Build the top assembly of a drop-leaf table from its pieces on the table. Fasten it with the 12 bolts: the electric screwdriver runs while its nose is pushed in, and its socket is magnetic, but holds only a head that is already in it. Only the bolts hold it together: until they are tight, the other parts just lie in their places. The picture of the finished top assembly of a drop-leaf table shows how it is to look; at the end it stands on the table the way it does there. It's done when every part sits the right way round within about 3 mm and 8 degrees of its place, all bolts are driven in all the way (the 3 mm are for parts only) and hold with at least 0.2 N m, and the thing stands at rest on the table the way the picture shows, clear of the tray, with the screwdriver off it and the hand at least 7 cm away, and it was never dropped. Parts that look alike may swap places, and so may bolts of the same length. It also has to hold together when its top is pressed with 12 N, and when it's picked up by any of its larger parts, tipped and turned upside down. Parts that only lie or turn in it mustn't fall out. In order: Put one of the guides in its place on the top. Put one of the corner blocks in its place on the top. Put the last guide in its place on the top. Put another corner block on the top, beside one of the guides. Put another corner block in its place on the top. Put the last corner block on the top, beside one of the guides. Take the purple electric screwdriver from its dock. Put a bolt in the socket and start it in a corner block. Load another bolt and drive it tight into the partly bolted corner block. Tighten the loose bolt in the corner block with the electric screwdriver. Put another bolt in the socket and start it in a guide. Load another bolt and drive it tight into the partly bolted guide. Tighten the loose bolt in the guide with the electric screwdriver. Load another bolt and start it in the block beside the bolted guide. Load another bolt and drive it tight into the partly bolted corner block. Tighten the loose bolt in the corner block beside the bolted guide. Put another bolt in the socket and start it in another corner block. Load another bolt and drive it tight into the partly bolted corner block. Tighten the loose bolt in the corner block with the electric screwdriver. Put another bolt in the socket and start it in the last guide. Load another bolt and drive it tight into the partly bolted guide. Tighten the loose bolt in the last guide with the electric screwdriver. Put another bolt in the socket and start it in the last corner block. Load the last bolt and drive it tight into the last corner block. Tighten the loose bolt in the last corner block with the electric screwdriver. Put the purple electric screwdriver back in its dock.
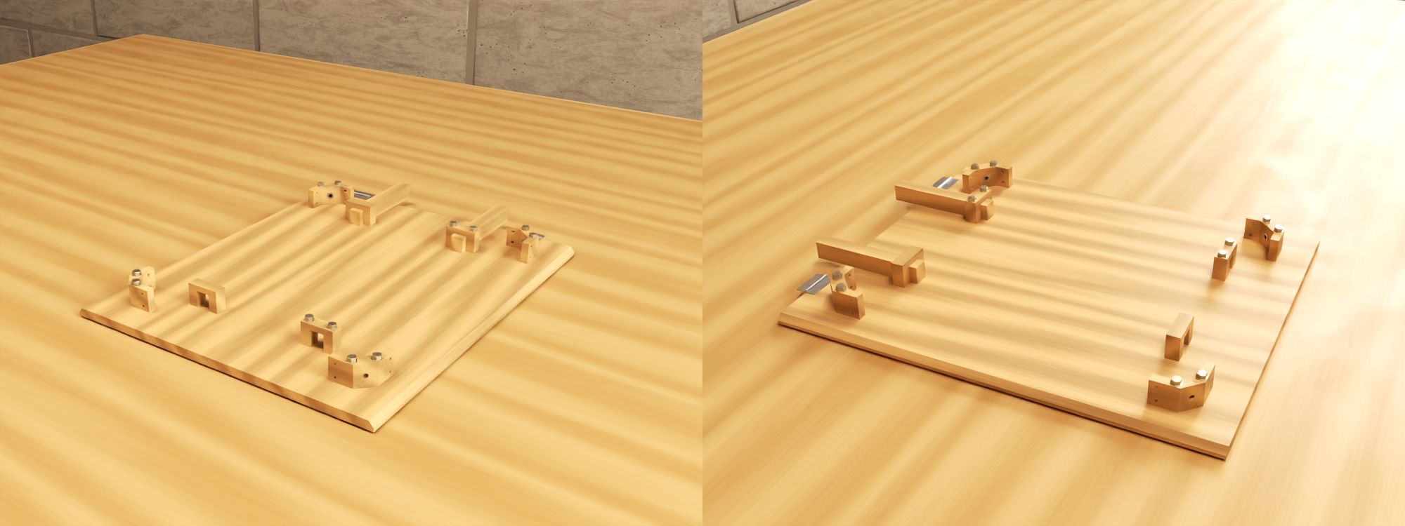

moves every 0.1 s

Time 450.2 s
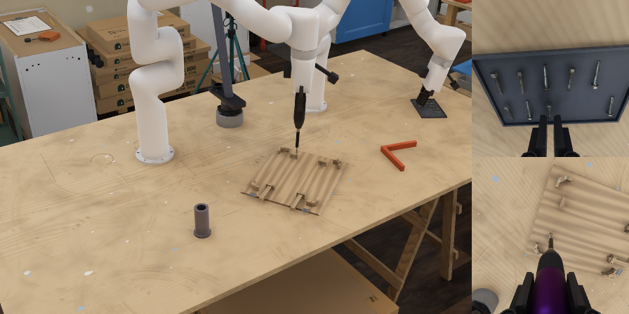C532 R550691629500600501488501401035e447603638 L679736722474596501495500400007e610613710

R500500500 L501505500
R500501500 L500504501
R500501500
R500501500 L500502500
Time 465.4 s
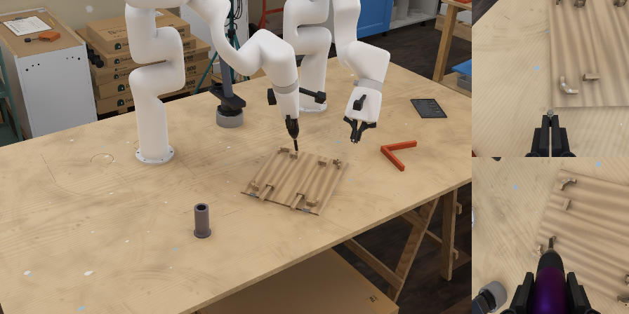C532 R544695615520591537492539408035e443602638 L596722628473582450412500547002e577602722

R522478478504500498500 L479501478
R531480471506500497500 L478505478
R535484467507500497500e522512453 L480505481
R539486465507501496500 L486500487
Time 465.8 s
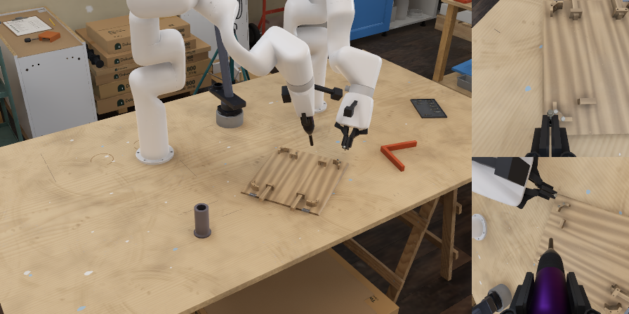C532 R555688604522587543493545411035e450605625 L587723620473582450412500547002e576603715

R539487466507501496500 L494494492
R537488472507500496500 L499495497
R530492478505500497500
R521499490
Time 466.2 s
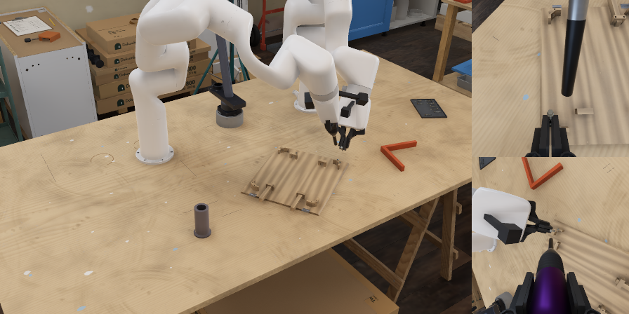C532 R569684591526582550495553416035e459614608 L585721618473582450412500547002e576603715

R512505501501500499500 L500500500
R505504503501500499500
hold
hold
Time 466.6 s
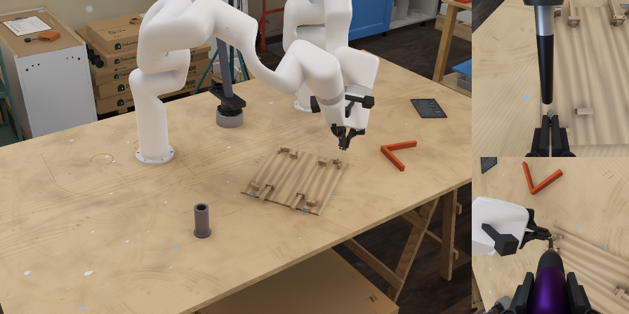C532 R572685591527581551495554416035e461616606 L585721618473582450412500547002e576603715

hold
R500499501
hold
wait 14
L500499499
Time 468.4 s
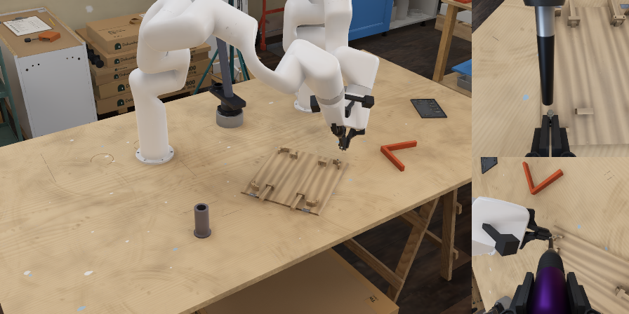C532 R572685591527581551495554416035e461616606 L585721618473582450412500547002e576603715

L500498497
L500497496
L499497497
L499496498
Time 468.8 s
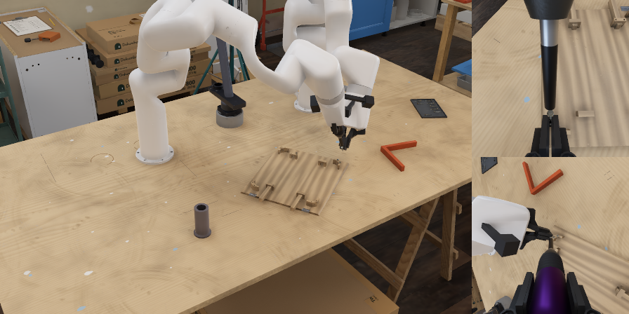C532 R572685591527581551495554416035e461616606 L585721617473582450412500547002e576603715

L499495498
L499496499
L499497499
hold
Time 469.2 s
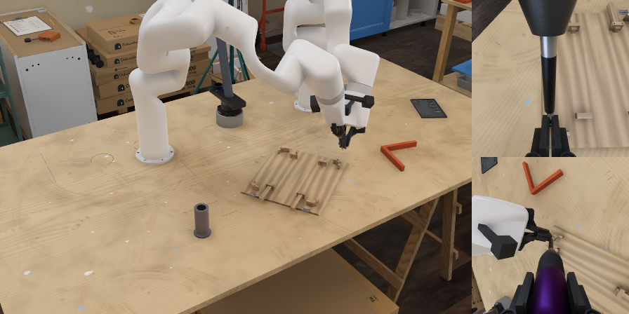C532 R572685591527581551495554416035e461616606 L585719616473582450412500547002e576602716

L500499499
L501498499
L500498499
L500499499
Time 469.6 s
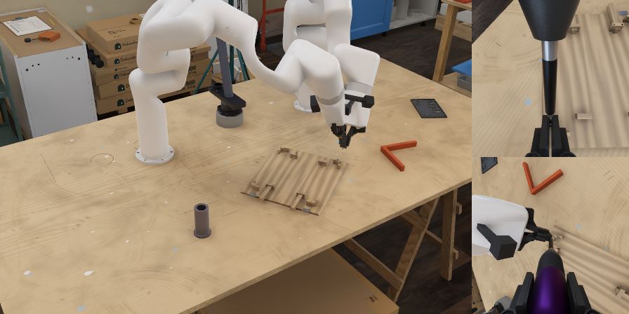C532 R572685591527581551495554416035e461616606 L585718616473582450412500547002e576602716

L499499499
L500498499
L499498498
L499498498
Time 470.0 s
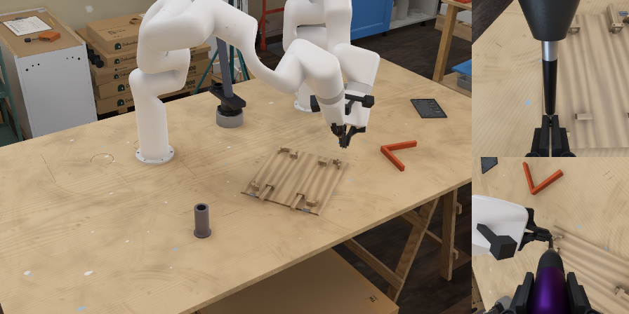C532 R572685591527581551495554416035e461616606 L585718615473582450412500547002e576602716

hold
hold
L500498499
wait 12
L500500500
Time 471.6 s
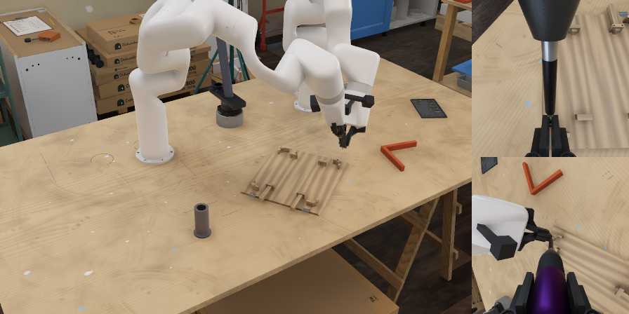C532 R572685591527581551495554416035e461616606 L585718615473582450412500547002e576602716

hold
L500500499
hold
L499500498
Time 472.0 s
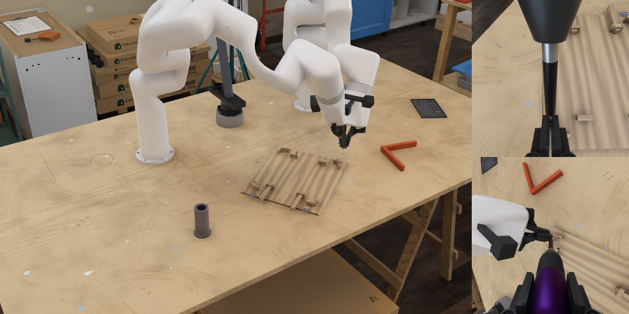C532 R572685591527582551495554416035e461615606 L585718615473582450412500547002e576602716

hold
hold
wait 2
L500498500
hold
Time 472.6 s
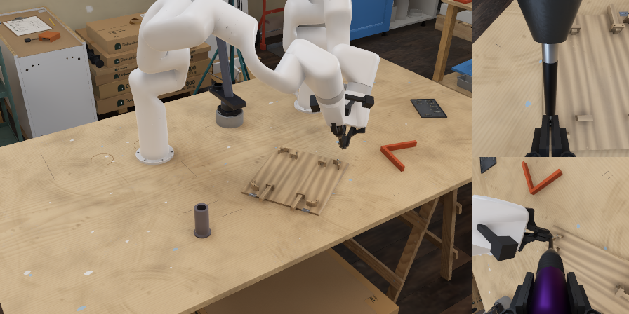C532 R572685591527582551495554416035e461615606 L584718615473582450412500547002e576602716

hold
L500498499
hold
hold
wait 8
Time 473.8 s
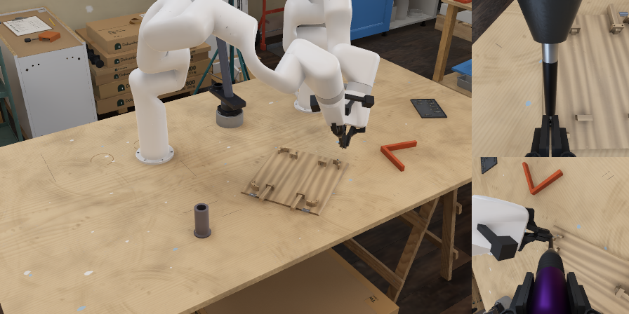C532 R572685591527582551495554416035e461615606 L584718615473582450412500547002e576602716

R501500501501501500500
R501501501502506503500
R501501500504512507500
R501501500506517511500
